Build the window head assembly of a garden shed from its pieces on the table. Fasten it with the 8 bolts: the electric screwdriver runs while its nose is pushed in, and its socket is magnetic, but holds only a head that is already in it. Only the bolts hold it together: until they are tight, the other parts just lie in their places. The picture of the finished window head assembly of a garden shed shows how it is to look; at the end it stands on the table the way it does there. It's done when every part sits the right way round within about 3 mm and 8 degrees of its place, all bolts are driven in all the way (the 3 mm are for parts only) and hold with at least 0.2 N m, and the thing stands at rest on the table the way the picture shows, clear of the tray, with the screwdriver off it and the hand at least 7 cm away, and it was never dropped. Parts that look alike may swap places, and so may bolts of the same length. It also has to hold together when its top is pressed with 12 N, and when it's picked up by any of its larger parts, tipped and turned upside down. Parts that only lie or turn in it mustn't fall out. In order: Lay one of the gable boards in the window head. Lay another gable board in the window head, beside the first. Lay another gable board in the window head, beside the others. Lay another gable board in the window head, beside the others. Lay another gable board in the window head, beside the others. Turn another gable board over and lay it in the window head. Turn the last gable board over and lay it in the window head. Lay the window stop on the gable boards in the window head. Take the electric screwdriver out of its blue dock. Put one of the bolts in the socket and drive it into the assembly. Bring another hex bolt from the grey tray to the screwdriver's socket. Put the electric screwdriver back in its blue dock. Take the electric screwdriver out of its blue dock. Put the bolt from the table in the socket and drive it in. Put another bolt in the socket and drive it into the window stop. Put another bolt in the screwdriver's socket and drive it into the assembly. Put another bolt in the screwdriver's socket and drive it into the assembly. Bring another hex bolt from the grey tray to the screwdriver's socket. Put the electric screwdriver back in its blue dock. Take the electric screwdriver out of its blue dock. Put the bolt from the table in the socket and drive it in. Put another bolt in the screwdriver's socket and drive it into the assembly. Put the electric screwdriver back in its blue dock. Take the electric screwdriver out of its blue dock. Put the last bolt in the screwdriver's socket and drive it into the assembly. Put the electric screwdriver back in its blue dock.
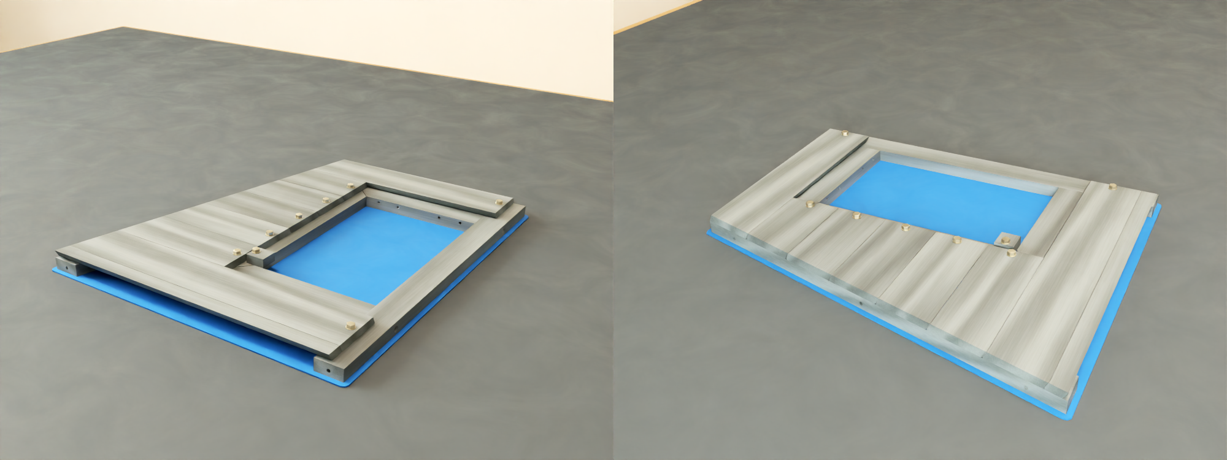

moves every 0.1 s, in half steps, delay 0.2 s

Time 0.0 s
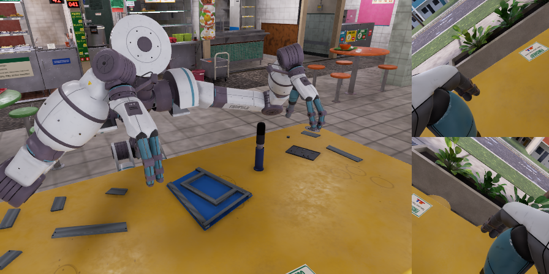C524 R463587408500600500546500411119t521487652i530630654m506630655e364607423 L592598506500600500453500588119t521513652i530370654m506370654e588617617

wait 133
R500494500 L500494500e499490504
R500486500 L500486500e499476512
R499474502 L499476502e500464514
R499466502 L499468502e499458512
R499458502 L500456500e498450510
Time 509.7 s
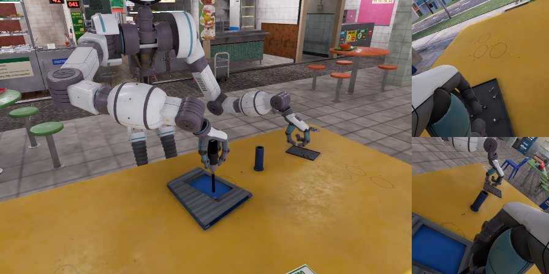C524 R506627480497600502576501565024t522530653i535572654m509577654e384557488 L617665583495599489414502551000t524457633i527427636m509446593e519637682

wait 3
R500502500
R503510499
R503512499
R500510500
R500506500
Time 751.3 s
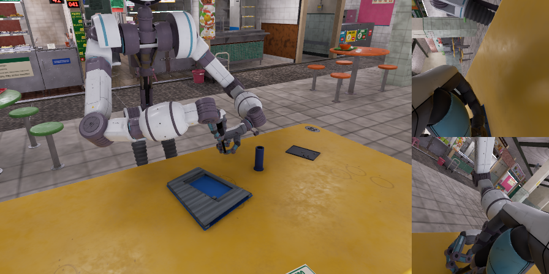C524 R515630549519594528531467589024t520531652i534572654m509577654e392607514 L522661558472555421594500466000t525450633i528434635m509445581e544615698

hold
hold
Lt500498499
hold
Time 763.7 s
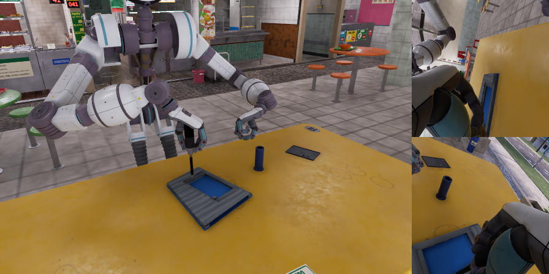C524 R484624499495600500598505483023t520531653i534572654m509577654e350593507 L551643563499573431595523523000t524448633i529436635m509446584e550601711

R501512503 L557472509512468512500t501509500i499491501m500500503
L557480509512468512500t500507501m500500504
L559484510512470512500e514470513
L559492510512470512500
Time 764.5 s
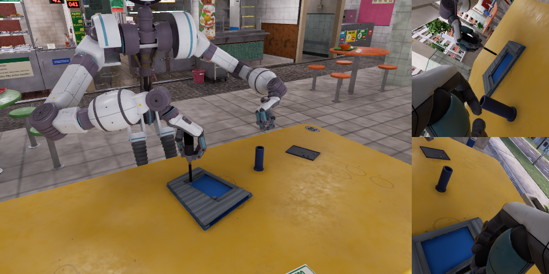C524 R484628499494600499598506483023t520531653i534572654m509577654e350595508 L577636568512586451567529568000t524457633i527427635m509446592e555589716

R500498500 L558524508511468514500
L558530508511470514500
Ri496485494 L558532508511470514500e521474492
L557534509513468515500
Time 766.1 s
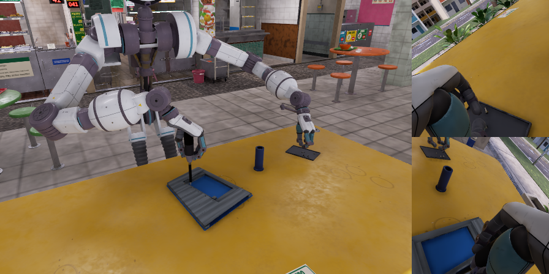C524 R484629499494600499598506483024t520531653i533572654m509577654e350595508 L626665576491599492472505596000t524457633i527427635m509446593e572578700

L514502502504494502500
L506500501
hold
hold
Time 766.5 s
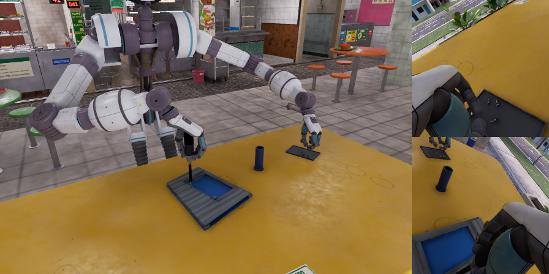C524 R484629499494600499598506483024t520531653i533572654m509577654e350595508 L630665577489599495466501594000t524457633i527427635m509446593e573579697

L500500500
hold
hold
hold
hold
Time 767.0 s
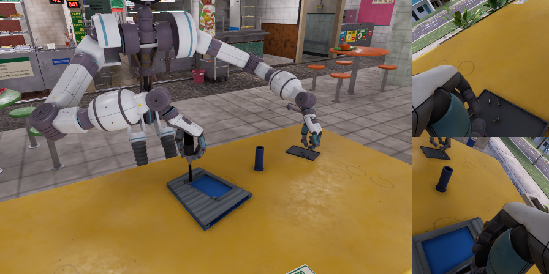C524 R484629499494600499598506483024t520531653i533572654m509577654e350595508 L630665577489599495466501594000t524457633i527427635m509446593e573579697

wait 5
Rm499483491
hold
hold
hold
hold
R501502503
R500508504
R500512504
R499510502
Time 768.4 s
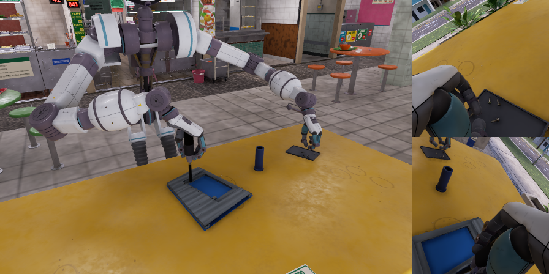C524 R484629499494600499598506483024t520531653i533572654m509577654e350595508 L630665577489599495466501594000t524457633i527427635m509446593e573579697

R499506502
R500504500
R502504501
R502504501
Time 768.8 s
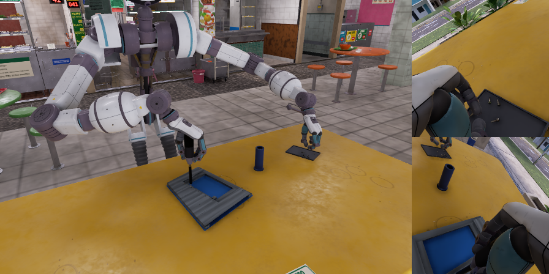C524 R484632499494600499598506483024t520531653i533572654m509577654e350596509 L630665577489599495466501594000t524457633i527427635m509446593e573579697

R499502502m499483492
R497500501
R498500499
R501500498
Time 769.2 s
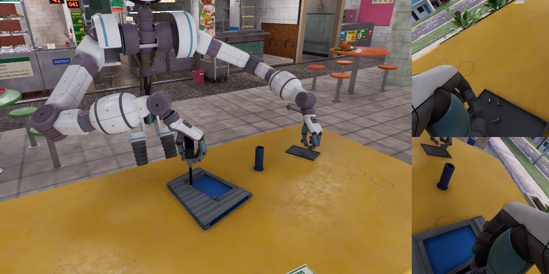C524 R484633499494600499598506483024t520531653i533572654m509577654e349596509 L630665577489599495466501594000t524457633i527427635m509446593e573579697

Rt503530491
R504500502e500496496
hold
R499498502
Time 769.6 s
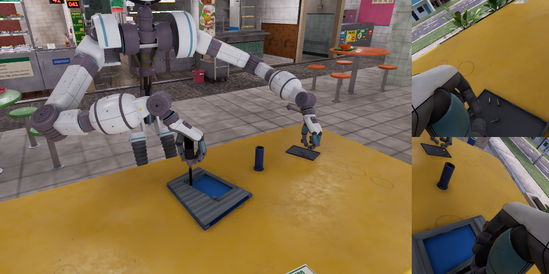C524 R484633499494600499598506483024t520531653i533572654m509577654e350596509 L630665577489599495466501594000t524457633i527427635m509446593e573579697

R499498502
R497500501
hold
R500500500
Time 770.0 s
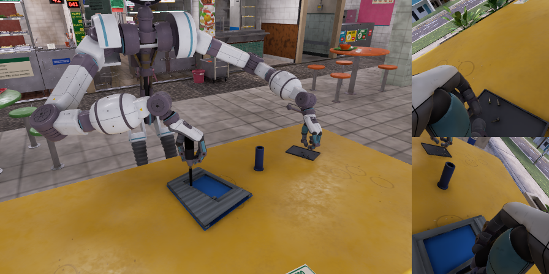C524 R484634500494600499598506483024t520531653i533572654m509577654e349596509 L630665577489599495466501594000t524457633i527427635m509446593e573579698

hold
hold
hold
hold
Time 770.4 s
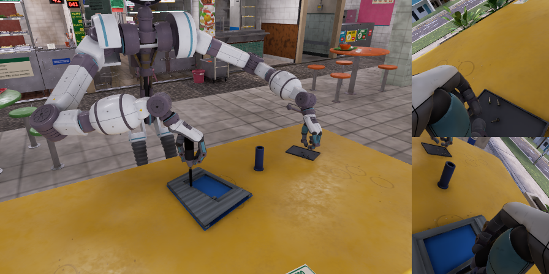C524 R484634499494600499598506483024t520531653i533572654m509577654e349596509 L630665577489599495466501594000t524457633i527427635m509446593e573579698

hold
R500498500
R500506500
R500516500i498486494
R499520502
R499522502
R500520500
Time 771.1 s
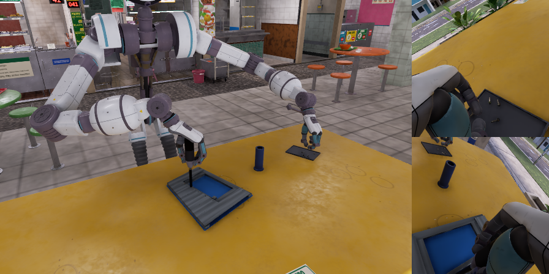C524 R484636499494600499598506483023t519531652i533572653m509577654e349597510 L630665577489599495466501594000t524457633i527427635m509446593e573579697

hold
Rt505531490i498488495m499485494
hold
hold
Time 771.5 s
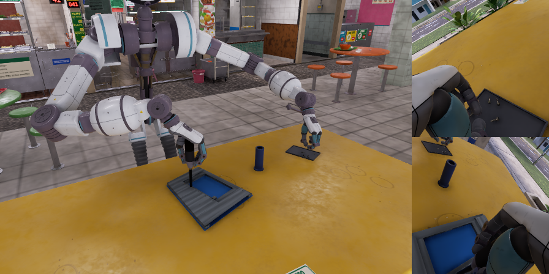C524 R484636500494600498598506483023t519530652i533571653m509577654e350597510 L630665577489599495466501594000t524457633i527427635m509446593e573579697

hold
Re496524518
hold
hold
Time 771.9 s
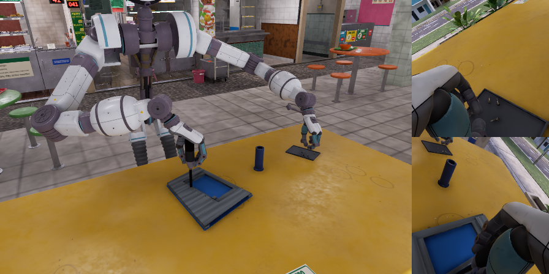C524 R484636500494600498598506483023t520531652i533571653m509577654e350599511 L630665577489599495466501594000t524457633i527427635m509446593e573579697

R498516499
hold
hold
hold
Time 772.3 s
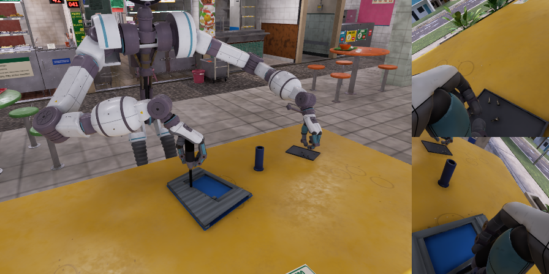C524 R484636500494600498598506483023t520531652i533572653m509577654e350599511 L630665577489599495466501594000t524457633i527427635m509446593e573579697

hold
hold
hold
R498516499
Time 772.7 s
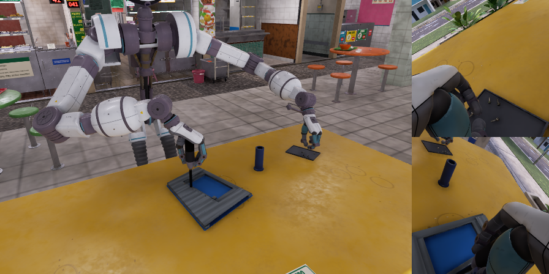C524 R484637500494600498598506483023t520531652i533572653m509577654e350599511 L630665577489599495466501594000t524457633i527427635m509446593e573579697

hold
hold
hold
R498516499
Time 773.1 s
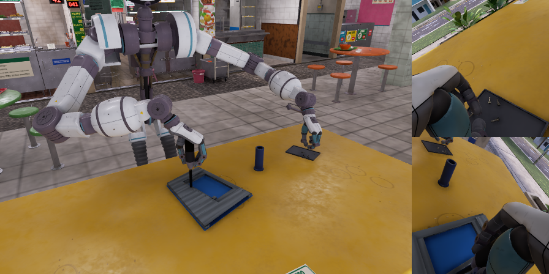C524 R484637499494600498598506483023t520531652i533572653m509577654e350600511 L630665577489599495466501594000t524457633i527427635m509446593e573579698

hold
hold
R497518501
Li500499500
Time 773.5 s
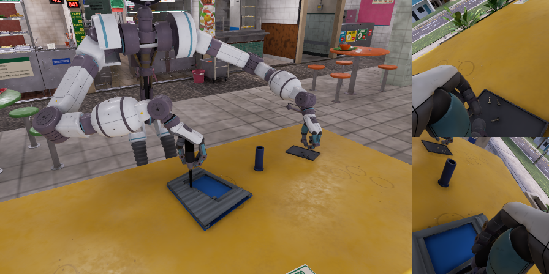C524 R484637499494600498598506483023t520531652i533572653m509577654e350600511 L630665577489599495466501594000t524457633i527427635m509446593e573579698

R498516499 L497504496500506500500
L494506495500516500500t500501500
R498518499 L490510493502524501500
L486512493502530501500t500502500i499499500
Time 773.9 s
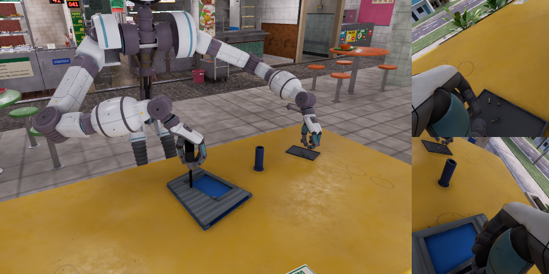C524 R484637500494600498598506483023t520531652i533572653m509577654e350600511 L629666577489599495469501595001t524457633i527426635m509446593e573580697

L483512490500534500500
L485512491499534502500i499498500
L488512492499526502500i500499500
L493514492502518501500
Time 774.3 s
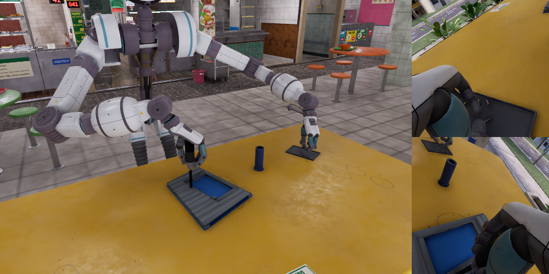C524 R484637500494600498598506483023t520531652i533572653m509577654e350600511 L626668576488599498492501600003t524459633i527425635m509446593e572586691

L495516496
L499514497500502500500
L501510498
L500504500500502500500
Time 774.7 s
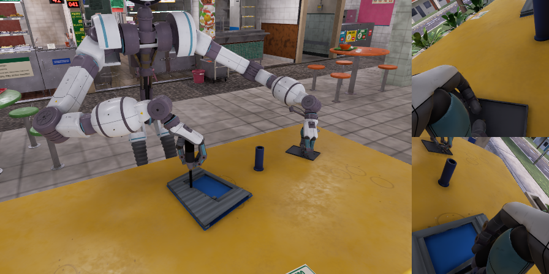C524 R484637499494600498598506483023t520531652i533572653m509577654e350600511 L624671575488599500503501600003t524459633i527424636m509446593e572589688

L501502503500508500500
L500502504500514500500
R498516499 L503502508500520500500
R498518499 L504502511502522501500
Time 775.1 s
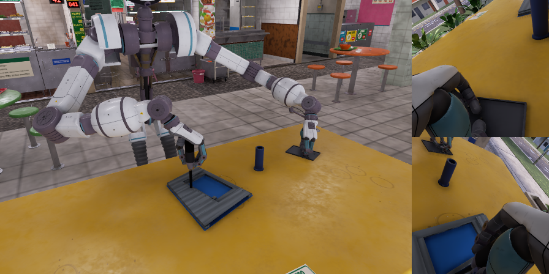C524 R484637500494600498598506483023t520531652i533572653m509577654e350600511 L624671575488599499507501600003t524459633i527424636m509446593e571590687

L505502509502520501500
L502500505502516501500
L502494501
L502490501
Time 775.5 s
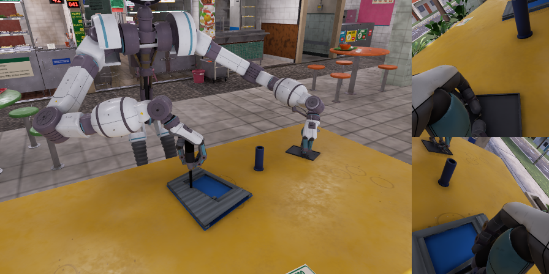C524 R484637500494600498598506483023t520531652i533571653m509577654e350600511 L624671578488599501522501597003t524459633i527424636m509446593e572590684

L500488500500502500500e506486505
L500488500
L501494498
hold
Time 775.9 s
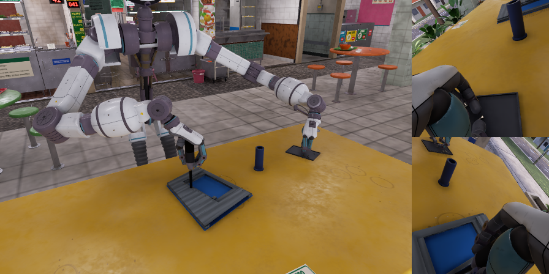C524 R484638500494600498598506483023t520531652i533572653m509577654e350600511 L624669578488599502525501597003t524459633i527424636m509446593e573588684

Rm499484493 L501502498
R499516497t509532490i498490496
R498518499
Rt507532491
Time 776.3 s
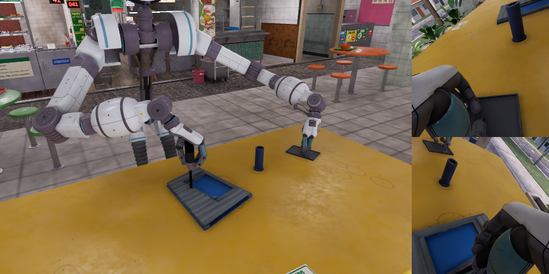C524 R484638500494600499598506483023t518530652i533571653m509577654e350600511 L624668578488599502525501597003t524459633i527424636m509446593e573588684

hold
hold
hold
hold
